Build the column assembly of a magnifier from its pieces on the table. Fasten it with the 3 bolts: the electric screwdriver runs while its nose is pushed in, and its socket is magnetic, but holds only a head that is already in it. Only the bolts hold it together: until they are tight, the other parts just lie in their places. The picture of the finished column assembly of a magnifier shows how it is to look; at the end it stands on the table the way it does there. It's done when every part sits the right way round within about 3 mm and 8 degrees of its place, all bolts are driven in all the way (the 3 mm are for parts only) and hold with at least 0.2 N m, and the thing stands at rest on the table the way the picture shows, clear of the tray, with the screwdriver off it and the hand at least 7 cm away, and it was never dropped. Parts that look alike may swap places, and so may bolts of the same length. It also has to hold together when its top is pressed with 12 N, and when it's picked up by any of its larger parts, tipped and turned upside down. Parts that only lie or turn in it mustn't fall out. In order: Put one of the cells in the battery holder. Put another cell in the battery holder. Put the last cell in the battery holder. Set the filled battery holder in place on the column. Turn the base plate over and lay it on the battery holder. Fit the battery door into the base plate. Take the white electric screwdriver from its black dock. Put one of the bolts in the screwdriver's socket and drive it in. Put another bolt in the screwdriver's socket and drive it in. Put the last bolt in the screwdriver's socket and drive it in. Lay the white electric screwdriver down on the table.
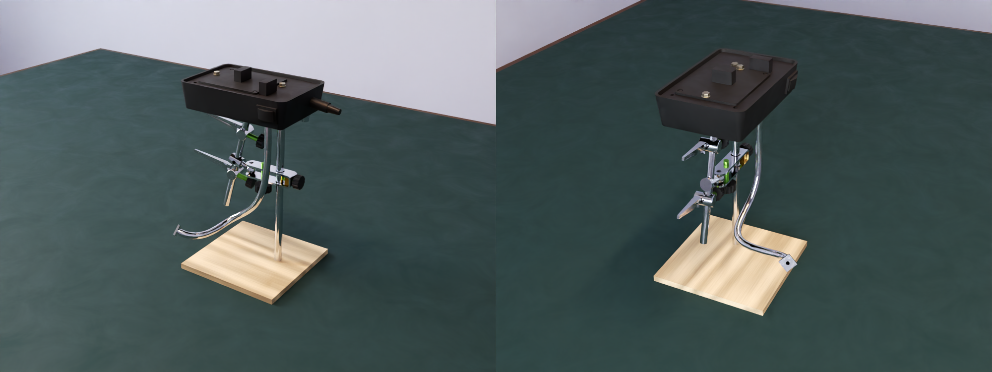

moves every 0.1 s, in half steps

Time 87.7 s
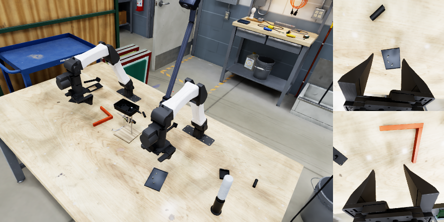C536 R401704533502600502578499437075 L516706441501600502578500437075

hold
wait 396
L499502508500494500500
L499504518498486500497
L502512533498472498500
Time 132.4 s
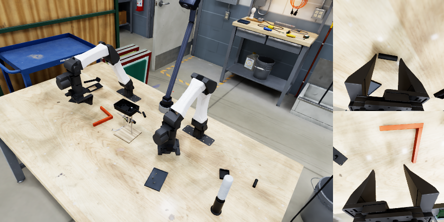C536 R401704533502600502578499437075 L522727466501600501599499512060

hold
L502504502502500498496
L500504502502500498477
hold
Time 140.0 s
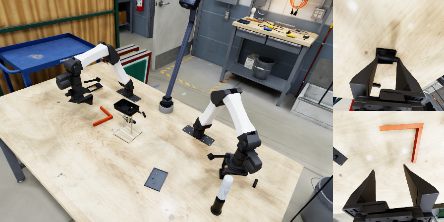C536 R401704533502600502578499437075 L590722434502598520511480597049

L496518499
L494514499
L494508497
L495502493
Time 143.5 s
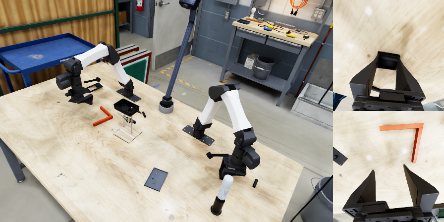C536 R401704533502600502578499437075 L590726433498600502512498599049

L500498498498500500515
L500498498498500500506
hold
hold
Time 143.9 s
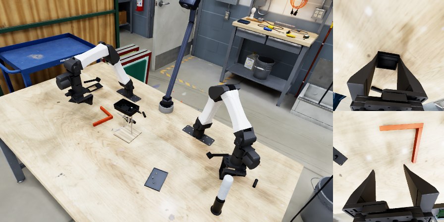C536 R401704533502600502578499437075 L590726433498600502512498599055

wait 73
L498492498
L498486498
L505478495498502500500
L512472490500504502505
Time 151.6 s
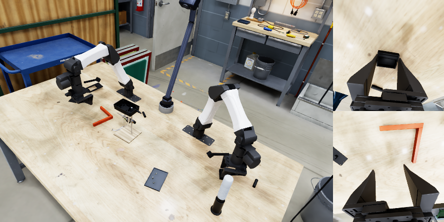C536 R401704533502600502578499437075 L590724433498600502513498599055

L524464482498508502500
L541464475500514500500
L563470466500522500500
L580476461500528502500
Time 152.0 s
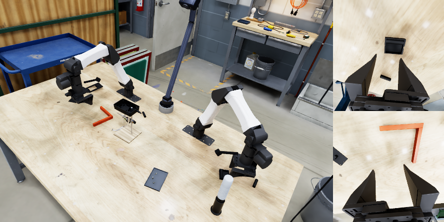C536 R401704533502600502578499437075 L600717427498600501525499597060

L594484464500530502500
L601492471500532502504
L601502479500532502500
L595508488500530502500
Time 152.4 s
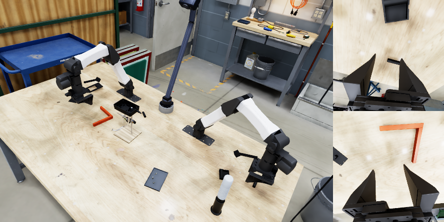C536 R401704533502600502578499437075 L619715421498600500545500589064

L574514497500522502500
L555518500500516500500
L530522503502510500500
L514520502502506502500
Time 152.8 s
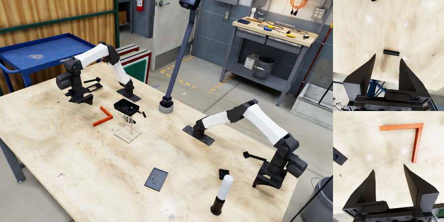C536 R401704533502600502578499437075 L628718421498600501554500584064

hold
L504506501
hold
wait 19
L503500494500498498500
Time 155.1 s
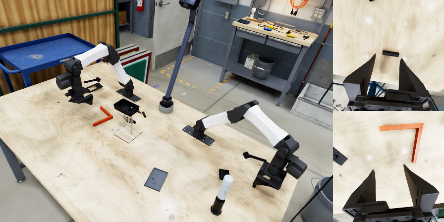C536 R401704533502600502578499437075 L628719421498600501555500584064

L504496490499494496500
L505496493
L501498496
hold
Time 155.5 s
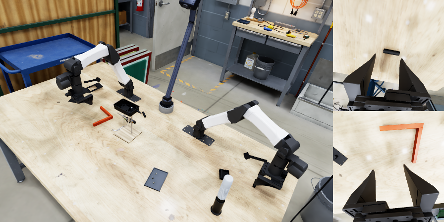C536 R401704533502600502578499437075 L629719420499600501552500585064

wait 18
L504500501
L508502503498500500503
L505508505498500500500
L507516507498500500495
L506520509
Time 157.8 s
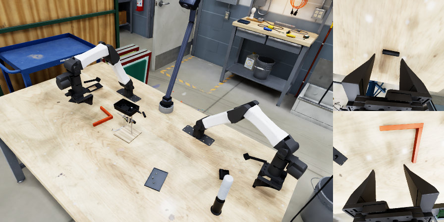C536 R401704533502600502578499437075 L630721421499600500552500585065

L507520507498498500494
L505518505500500500500
L502518502500500500500
L500514500
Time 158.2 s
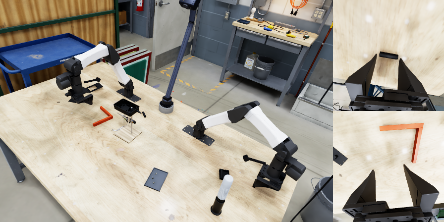C536 R401704533502600502578499437075 L630725422499600500552500585059

L500512502
L502506502
hold
hold
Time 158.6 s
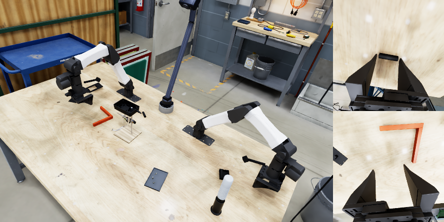C536 R401704533502600502578499437075 L630726423499600500552500585059

L500504500500500500481
hold
L502502502
hold
hold
L502504500500500500490
hold
L500502500
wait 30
L500500500
L502488500
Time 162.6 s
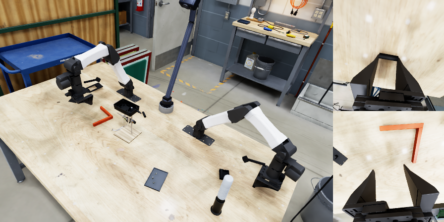C536 R401704533502600502578499437075 L630726422499600500552500585047

L504474503498502498500
L492466497498512498500
L484466499498520500500
L475466504500534502500
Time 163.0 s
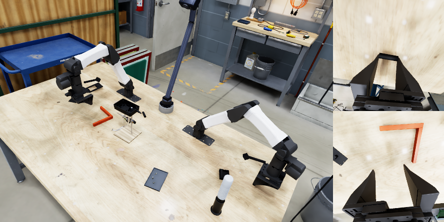C536 R401704533502600502578499437075 L629722423498600501558500582047

L470470511502548502500
L467476513500558502500
L467484513500566502500
L467486514501568504500
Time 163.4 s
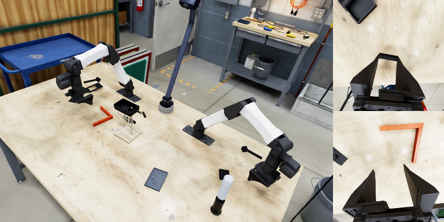C536 R401704533502600502578499437075 L623718425498600502584501555047

L469488515501568504500
L471488515501566504500
L471488513501568504500
L472488509499568506500
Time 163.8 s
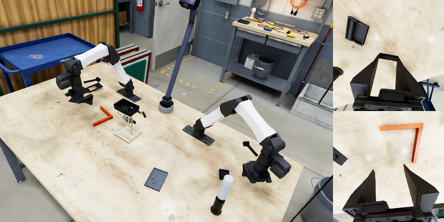C536 R401704533502600502578499437075 L617717427496600505599503512047

L470490509499568506500
L472492509501566506500
L472494507501568506500
L475494506499568504500
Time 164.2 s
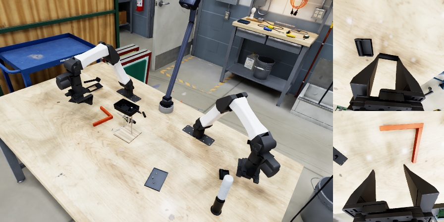C536 R401704533502600502578499437075 L612716429495600508594508466047

L475494506501568504500
L477496506503566505500
L477498506503568505500
L476498508503568505500
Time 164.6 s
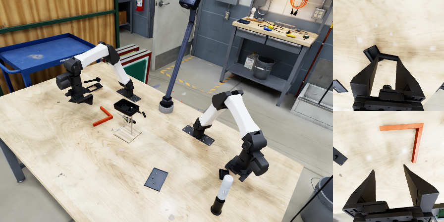C536 R401704533502600502578499437075 L607716430496599512568512428047

L474498508503568505500
L474500508503568505500
L474502508505568505500
L474506508505564505500
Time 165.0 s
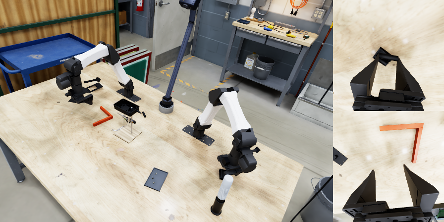C536 R401704533502600502578499437075 L602716432498599517528517405047

L475508506503558505500
L479510506504548503500
L483510505504536503500
L489512504502522502500
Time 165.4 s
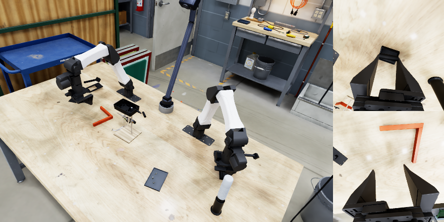C536 R401704533502600502578499437075 L598718433501598520494520402047

L495512503502512500500
hold
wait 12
L500502498
L502506498498500498500
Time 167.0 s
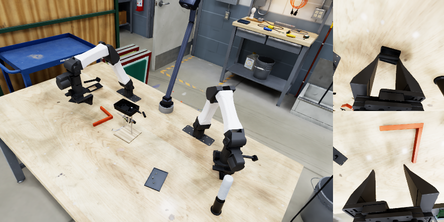C536 R401704533502600502578499437075 L598720434502598521490521403047

L502510500
L502514500
L500514500500500498500
L498514498
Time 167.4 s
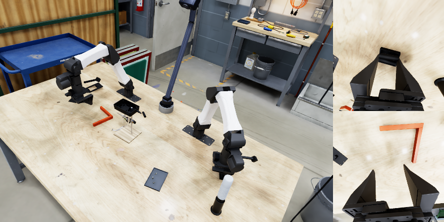C536 R401704533502600502578499437075 L598722433502598520490520403047

L498512498
L499506496
L497502493500502500500
L499500492498502500500
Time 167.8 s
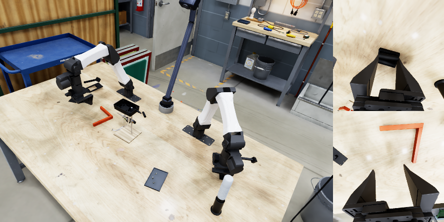C536 R401704533502600502578499437075 L597723433502598520490521403047

L499500492496502499500
L501502494492500501500
L503504496486500502500
L500502498483500503500
